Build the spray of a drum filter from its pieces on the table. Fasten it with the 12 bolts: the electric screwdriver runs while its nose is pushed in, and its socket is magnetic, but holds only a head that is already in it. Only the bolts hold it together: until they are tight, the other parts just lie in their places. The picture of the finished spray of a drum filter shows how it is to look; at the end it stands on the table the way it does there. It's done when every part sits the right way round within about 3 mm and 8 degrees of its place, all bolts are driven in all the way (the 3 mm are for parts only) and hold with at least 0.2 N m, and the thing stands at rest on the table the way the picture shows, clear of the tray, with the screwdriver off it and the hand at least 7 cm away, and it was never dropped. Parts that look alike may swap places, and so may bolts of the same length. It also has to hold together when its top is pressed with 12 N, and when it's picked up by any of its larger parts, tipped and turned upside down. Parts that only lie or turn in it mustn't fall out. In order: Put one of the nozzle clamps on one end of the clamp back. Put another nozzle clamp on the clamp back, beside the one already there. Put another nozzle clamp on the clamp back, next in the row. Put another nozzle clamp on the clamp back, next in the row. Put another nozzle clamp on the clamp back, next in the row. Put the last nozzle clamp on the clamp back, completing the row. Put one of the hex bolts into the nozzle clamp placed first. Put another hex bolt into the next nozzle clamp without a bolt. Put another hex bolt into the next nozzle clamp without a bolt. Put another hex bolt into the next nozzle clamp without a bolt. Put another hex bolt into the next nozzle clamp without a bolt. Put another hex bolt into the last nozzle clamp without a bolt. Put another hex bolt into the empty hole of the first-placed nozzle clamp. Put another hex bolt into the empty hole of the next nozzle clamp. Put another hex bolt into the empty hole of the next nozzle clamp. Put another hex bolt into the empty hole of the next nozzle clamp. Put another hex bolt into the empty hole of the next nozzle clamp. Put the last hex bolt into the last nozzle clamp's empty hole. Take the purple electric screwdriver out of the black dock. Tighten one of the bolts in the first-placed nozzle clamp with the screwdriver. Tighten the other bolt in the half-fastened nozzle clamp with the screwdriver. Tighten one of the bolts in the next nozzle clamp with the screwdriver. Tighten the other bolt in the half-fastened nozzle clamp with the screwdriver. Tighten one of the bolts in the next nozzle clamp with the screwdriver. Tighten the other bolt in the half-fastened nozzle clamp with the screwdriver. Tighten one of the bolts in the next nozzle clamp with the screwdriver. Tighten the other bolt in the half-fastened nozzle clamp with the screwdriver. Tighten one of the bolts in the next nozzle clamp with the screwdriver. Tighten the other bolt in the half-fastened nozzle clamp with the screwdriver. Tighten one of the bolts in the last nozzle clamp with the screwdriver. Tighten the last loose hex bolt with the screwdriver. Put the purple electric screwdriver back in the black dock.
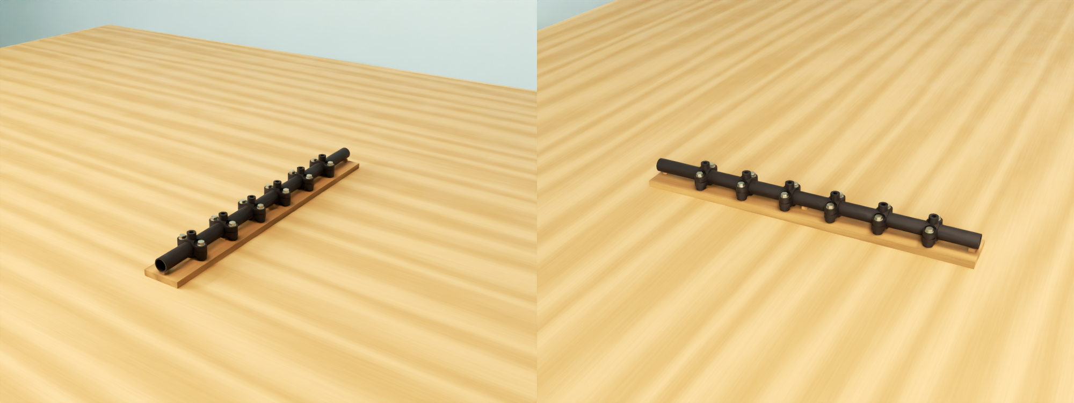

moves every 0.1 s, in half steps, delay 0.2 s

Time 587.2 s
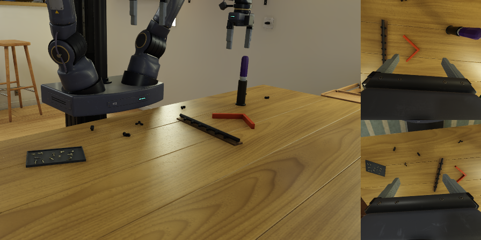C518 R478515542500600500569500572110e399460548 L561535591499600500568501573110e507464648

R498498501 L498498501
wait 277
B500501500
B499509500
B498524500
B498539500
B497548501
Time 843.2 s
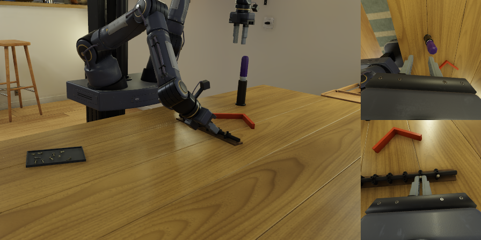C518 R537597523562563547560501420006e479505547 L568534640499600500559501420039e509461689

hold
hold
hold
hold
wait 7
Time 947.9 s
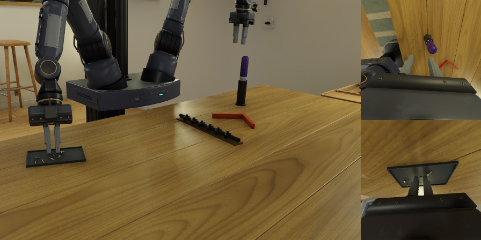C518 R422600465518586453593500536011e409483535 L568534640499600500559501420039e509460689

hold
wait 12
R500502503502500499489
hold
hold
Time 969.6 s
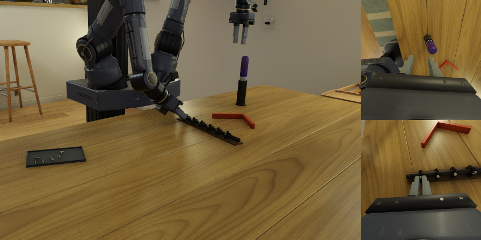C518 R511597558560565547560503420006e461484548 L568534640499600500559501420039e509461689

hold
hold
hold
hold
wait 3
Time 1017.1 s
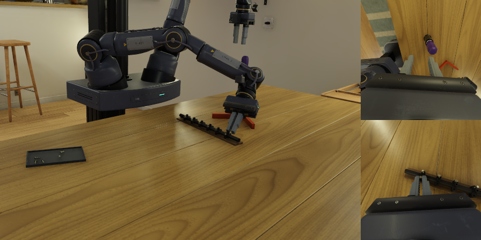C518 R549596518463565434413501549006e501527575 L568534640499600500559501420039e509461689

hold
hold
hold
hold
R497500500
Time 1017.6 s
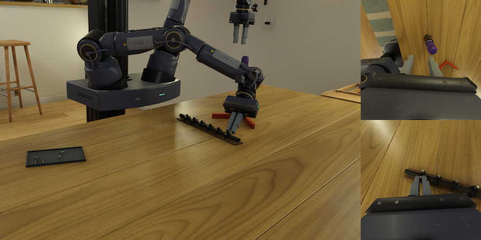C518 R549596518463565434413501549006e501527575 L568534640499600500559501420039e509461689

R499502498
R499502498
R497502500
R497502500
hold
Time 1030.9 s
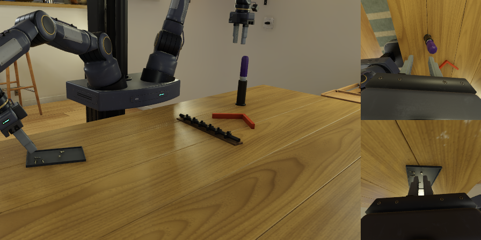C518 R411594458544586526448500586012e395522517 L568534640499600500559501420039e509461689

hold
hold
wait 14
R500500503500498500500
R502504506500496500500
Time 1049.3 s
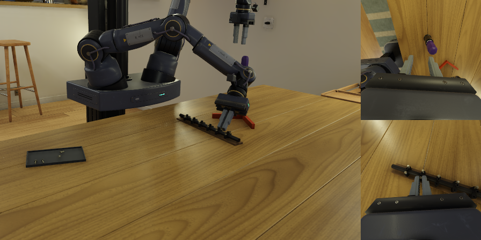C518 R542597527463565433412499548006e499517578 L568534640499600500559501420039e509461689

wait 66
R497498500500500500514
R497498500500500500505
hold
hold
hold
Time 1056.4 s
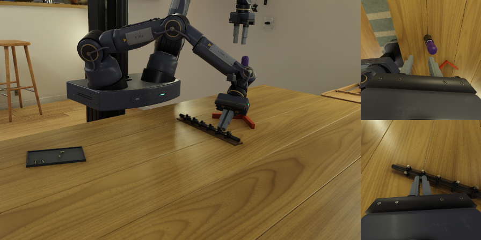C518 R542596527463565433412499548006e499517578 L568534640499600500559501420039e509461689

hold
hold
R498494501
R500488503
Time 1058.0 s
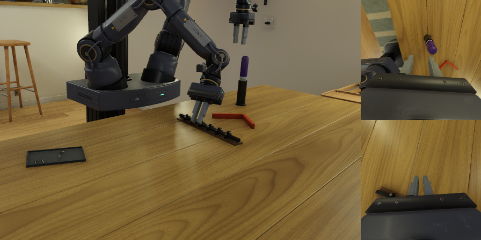C518 R515589515474583451411500546011e472486559 L568534640499600500559501420039e509461689

R413500456529498485500
R416500454530498487500
R412500452532498485500
R413500456529498485500
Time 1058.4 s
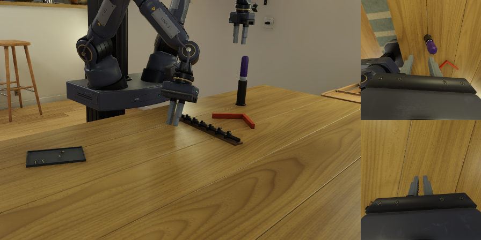C518 R496589505485595471411500545011e451480546 L568534640499600500559501420039e509461689

R415498460529498485500
R414498461530498487500
R411498458530498487500
R413498456529498485500
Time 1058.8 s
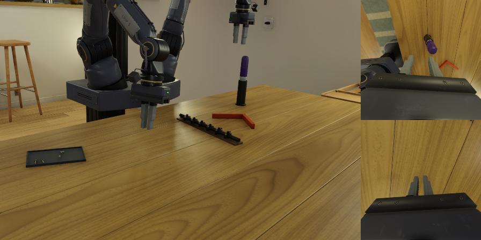C518 R477589495496600493410499543011e431481537 L568534640499600500559501420039e509461689

R414498458529498485500
R412500459530498487500
R411502458530498487500
R413504456530498487500
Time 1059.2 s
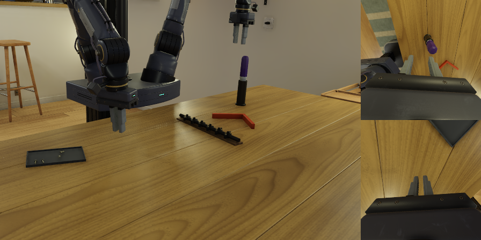C518 R458588486507598516409500542011e417488529 L568534640499600500559501420039e509461689

R414508458530498487500
R414512458526496488500
R416516461521498491500
R432520472513500495500
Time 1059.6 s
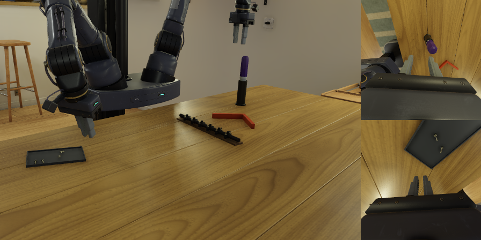C518 R439590476517591538408500540011e409505520 L568534640499600500560501420039e509461689

R450518481
R471512489503500500500
R488504494
R496502498
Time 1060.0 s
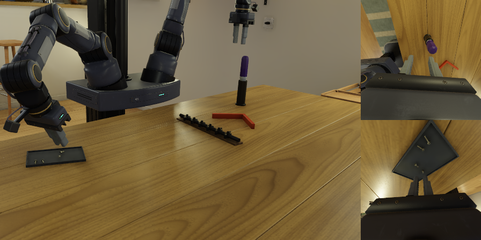C518 R425594470520587546408500540011e406517516 L568534640499600500559501420039e509461689

hold
hold
hold
hold
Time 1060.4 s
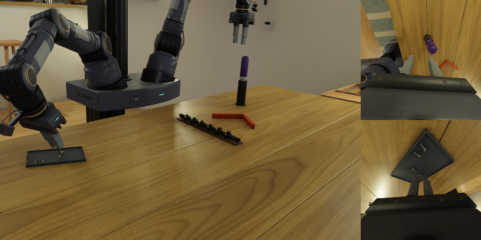C518 R424595469520586547408499540011e407519515 L568534640499600500559501420039e509461689

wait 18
R500498503
R501502507
R503508513499498498500
R504512515
R504512512
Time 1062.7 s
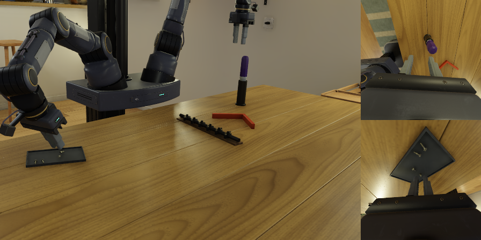C518 R425596470520586546408500539011e406517516 L568534640499600500559501420039e509461689

R503512510
R502510509
R502506506
R501504504
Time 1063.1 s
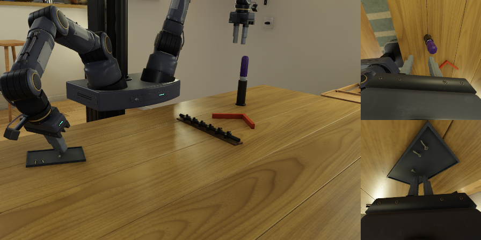C518 R426599472520586546408500539011e406517516 L568534640499600500559501420039e509461689

hold
R500500503
hold
hold
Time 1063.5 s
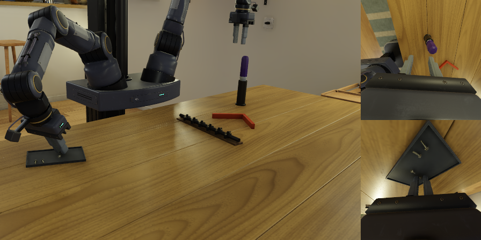C518 R426600473520586546408500539011e405517516 L568534640499600500559501420039e509461689

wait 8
R500498503499500498489
hold
hold
hold
hold
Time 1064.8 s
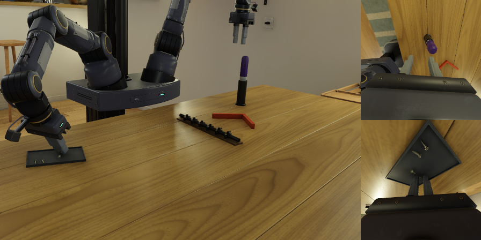C518 R426600473520586546408501539009e405516516 L568534640499600500559501420039e509461689

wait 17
R500494500
R500486500
R506478505498500501500
R514470512
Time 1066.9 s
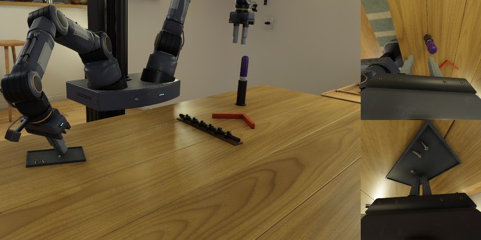C518 R426599472520586546408501539006e405516516 L568534640499600500559501420039e509461689

R530462522494500502500
R551456533489502506500
R567460544482502509500
R575472551473502511500
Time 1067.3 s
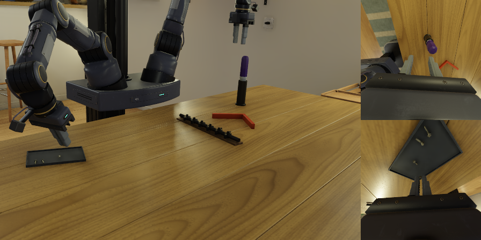C518 R431592476519588543408501539006e406504521 L568534640499600500559501420039e509461689

R582484553470502513500
R588490551470502513500
R588494551470502513500
R582498553470502513500
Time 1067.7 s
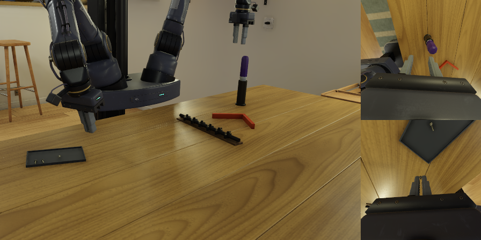C518 R448587486511596524409500541006e413487531 L568534640499600500560501420039e509461689

R581500556470502513500
R582498553470502513500
R586494552470502513500
R585494550470504513500
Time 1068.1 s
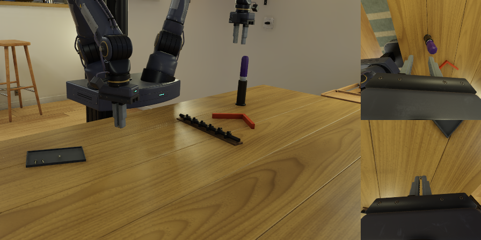C518 R467587498501600501409500542006e425478539 L568534640499600500559501420039e509461689

R584494549470504516500
R585496550470504516500
R582498550470504513500
R585498553470502513500
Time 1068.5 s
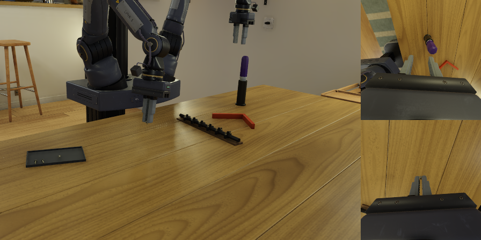C518 R486586508489597478410500544006e444476547 L568534640499600500559501420039e509461689

R582498553470502516500
R582500553470502516500
R582502550471502515500
R582504550471502515500
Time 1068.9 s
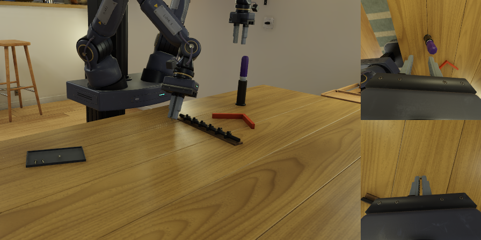C518 R505586520477587457411500546006e467481560 L568534640499600500559501420039e509461689

R581508551471502515500
R581512551471502515500
R575516548479502512500
R567522544485502507500
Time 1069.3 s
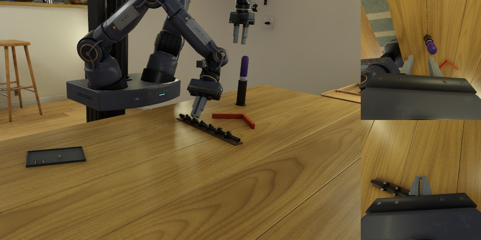C518 R524588531467573440412499548006e488495575 L568534640499600500559501420039e509461689

R546518530
R528512516498498501500
R512506506
R501502502
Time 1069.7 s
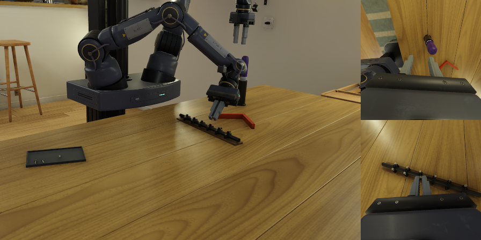C518 R537592540463565434413500549006e496508582 L568534640499600500559501420039e509461689

hold
hold
hold
hold
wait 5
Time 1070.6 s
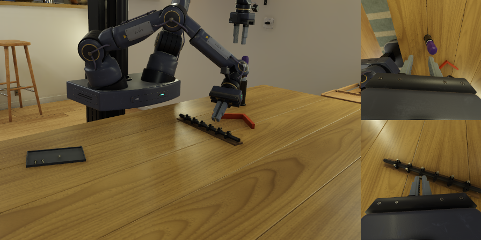C518 R538593540463565433412499548006e497508582 L568534640499600500559501420039e509461689

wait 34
R496498498
R496498495
R495500494
R494500492
R493500491
R493502491
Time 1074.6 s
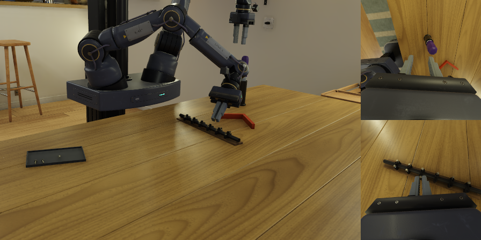C518 R538593539463565433412499548006e496508582 L568534640499600500559501420039e509461689

R491502492
R491502492
R493502491
R495502494
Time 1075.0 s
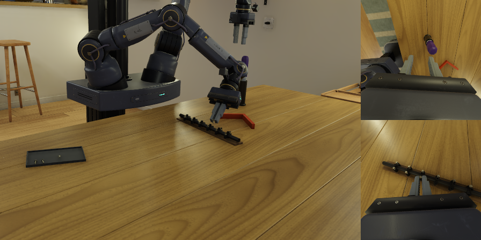C518 R536593537463565433412499548006e496508580 L568534640499600500559501420039e509461689

R496504495
R497506500
R497504500
R498502501
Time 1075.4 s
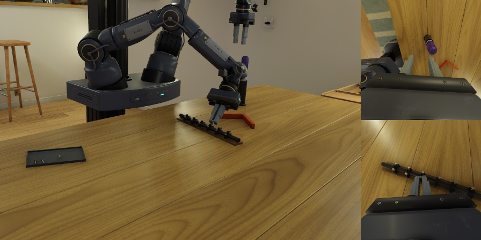C518 R536595536463565433412499548006e496508580 L568534640499600500559501420039e509461689

R497502500
R497502500
hold
hold
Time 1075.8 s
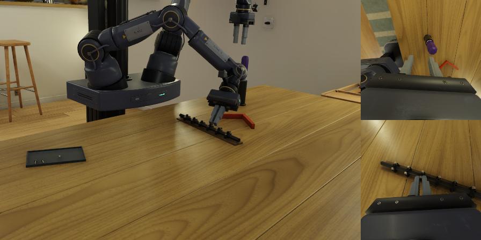C518 R536595536463565433412499548006e496509580 L568534640499600500559501420039e509461689

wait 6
R497500500
R497502500
R497502500
R499502498
hold
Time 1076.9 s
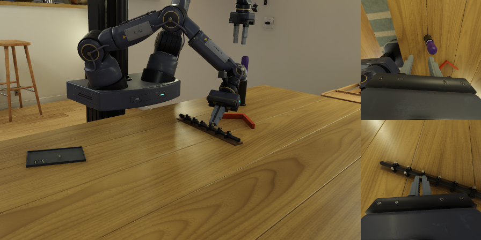C518 R536596536463565433412499548006e496509580 L568534640499600500559501420039e509461689

hold
hold
hold
hold
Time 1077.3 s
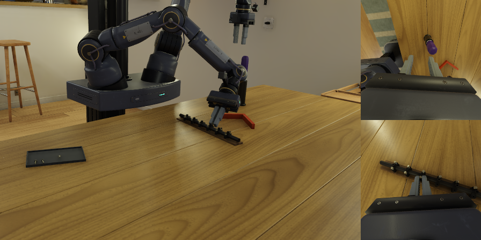C518 R536596536463565433412499548006e497509580 L568534640499600500559501420039e509461689

hold
hold
hold
hold
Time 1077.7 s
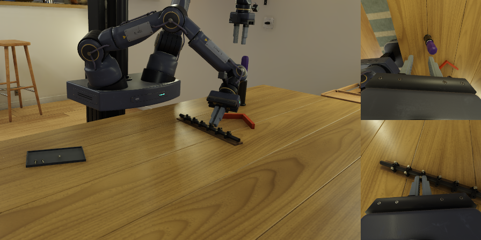C518 R536596536463565433412499548006e497509580 L568534640499600500559501420039e509461689

R498500501
R498502501
R497502500
R497502500
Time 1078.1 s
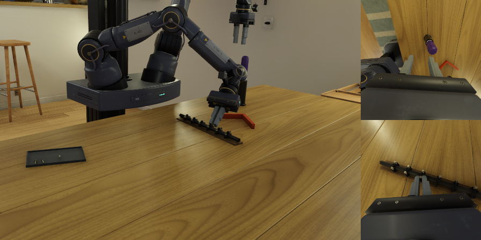C518 R536596536463565433412499548006e497510580 L568534640499600500559501420039e509461689

hold
hold
hold
hold
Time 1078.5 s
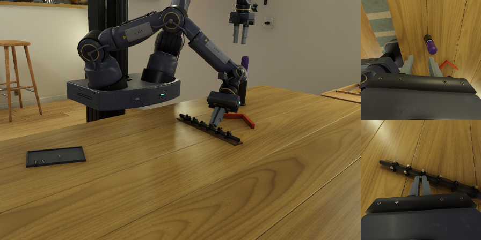C518 R536597536463565433412499548006e497510580 L568534640499600500559501420039e509461689

hold
hold
hold
hold
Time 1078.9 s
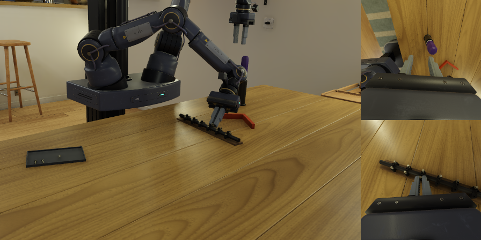C518 R536597536463565433412499548006e497510580 L568534640499600500559501420039e509461689

hold
hold
hold
hold
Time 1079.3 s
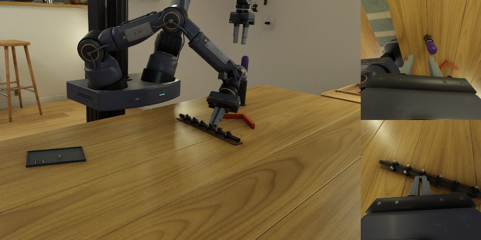C518 R536597536463565433412499548006e497510580 L568534640499600500559501420039e509461689

hold
hold
hold
hold
hold
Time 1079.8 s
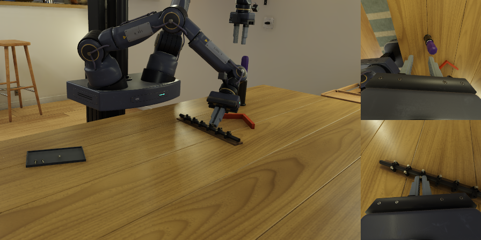C518 R536597536463565433412499548006e497510580 L568534640499600500559501420039e509461689

hold
hold
hold
hold
hold
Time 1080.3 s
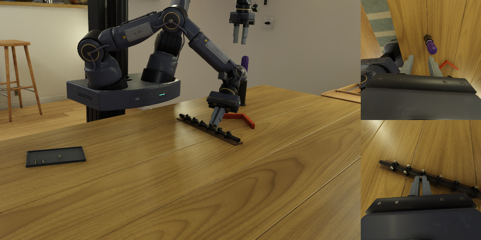C518 R536597536463565433412499548006e497510580 L568534640499600500559501420039e509461689

hold
hold
hold
hold
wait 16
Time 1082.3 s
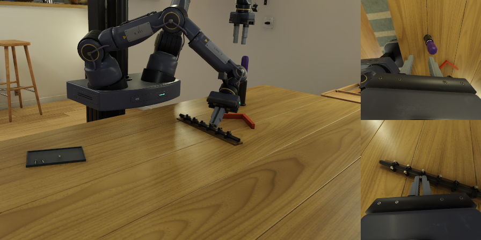C518 R536597536463565433412499548006e497510580 L568534640499600500559501420039e509461689

hold
hold
hold
hold
R497498500500500500515
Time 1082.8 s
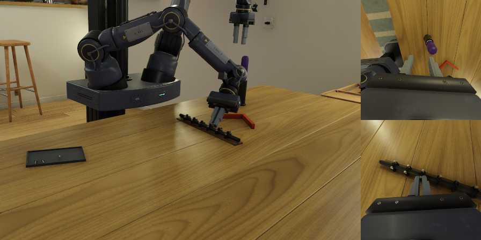C518 R536597536463565433412499548006e497510580 L568534640499600500559501420039e509461689

R497498500500500500505
hold
hold
hold
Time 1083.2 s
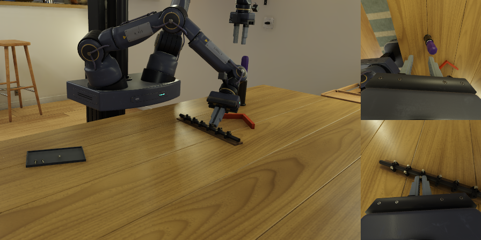C518 R536597536463565433412499548006e497510580 L568534640499600500559501420039e509461689

hold
hold
R498494501
R500486503
